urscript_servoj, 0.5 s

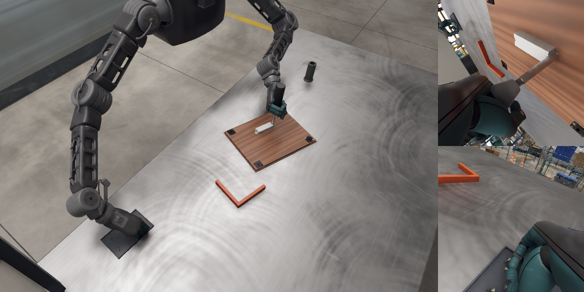R joints 7 60 -2 48 104 -68 -62, 428 -654 3, -8 25 -97, 95 31 0, 0, tips 18 39 106, 19 52 108, 7 44 69, -10 40 61. L joints 34 37 -68 116 -3 -44 -41, 533 20 119, 96 7 -27, 2 94 34, 0, tips 36 -64 102, 20 -34 73, 6 -34 72, -9 -30 68. Torso joints 332. Base. Camera 936 -801 962, -45 47 -76, 72 69 0
servoj([0.1288, 1.0486, -0.0272, 0.8411, 1.8142, -1.1875, -1.0854]) # right
rq_move(255) # right
set_thumb([0.018, 0.039, 0.106]) # right
set_index([0.019, 0.052, 0.108]) # right
set_middle([0.007, 0.044, 0.069]) # right
set_ring([-0.010, 0.040, 0.061]) # right
servoj([0.5961, 0.6406, -1.1944, 2.0175, -0.0602, -0.7680, -0.7223]) # left
rq_move(255) # left
set_thumb([0.036, -0.064, 0.102]) # left
set_index([0.020, -0.034, 0.073]) # left
set_middle([0.006, -0.034, 0.072]) # left
set_ring([-0.009, -0.030, 0.068]) # left
set_torso([0.332])
set_base([0.000, 0.000, 0.0000])

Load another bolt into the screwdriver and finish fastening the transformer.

servoj([0.0727, 1.1035, -0.0234, 0.9097, 1.8685, -1.1769, -1.0423]) # right
set_thumb([0.019, 0.043, 0.104]) # right
set_index([0.020, 0.048, 0.105]) # right
set_middle([0.007, 0.044, 0.063]) # right
set_ring([-0.010, 0.041, 0.057]) # right
servoj([0.5793, 0.6381, -1.1934, 2.0134, -0.0936, -0.7614, -0.7130]) # left
set_thumb([0.034, -0.074, 0.096]) # left
set_index([0.021, -0.043, 0.055]) # left
set_middle([0.006, -0.044, 0.053]) # left
set_ring([-0.009, -0.042, 0.048]) # left
set_torso([0.330])
set_base([0.000, 0.000, 0.0001])
